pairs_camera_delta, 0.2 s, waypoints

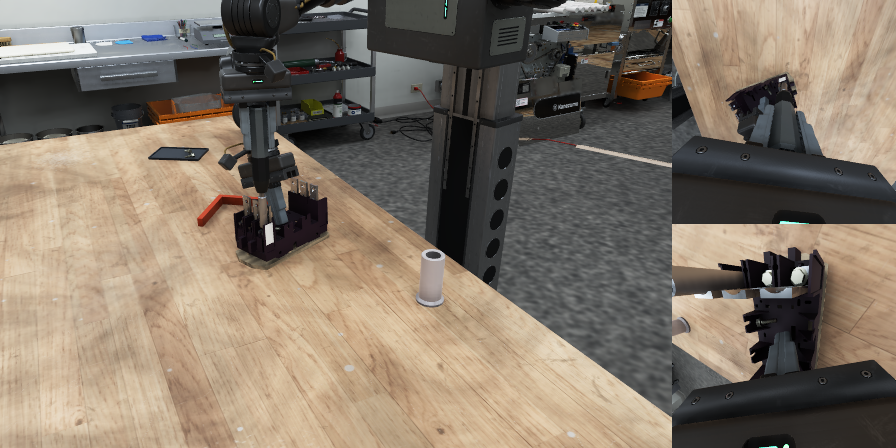R -110 -12 1106, 25 96 15, -81 12 57, 0. L -132 -142 959, 0 90 44, -96 12 -25, 29. Base. Camera 540, -1 -90 -44

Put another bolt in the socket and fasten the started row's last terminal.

R: position x=+0 y=+9 z=+4 rotation rx=+0.3 ry=+0.0 rz=+0.0 | L: position x=+0 y=+6 z=+1 rotation rx=+0.8 ry=+0.9 rz=-0.3 grip=-29 | base forward=+0 left=+0 turn_left=+0.0
